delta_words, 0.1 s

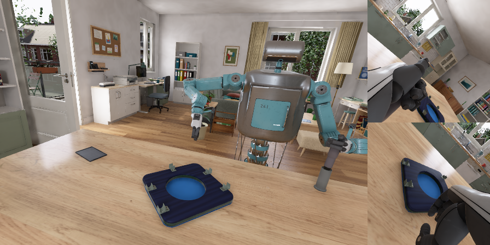R 91 375 887, 0 100 0, -23 0 -97, 9, tips 17 30 107, 18 64 108, 6 43 74. L 598 265 708, -95 -8 31, 31 3 95, 0, tips 54 -100 78, 22 -34 63, 5 -30 62. Base. Camera 497, 2 30 95, 100 -7 0

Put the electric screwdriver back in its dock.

R open 1t500499501i500500500m500500500 L down 2 tipaway 0t500500500i500498499m500496495 B500500500
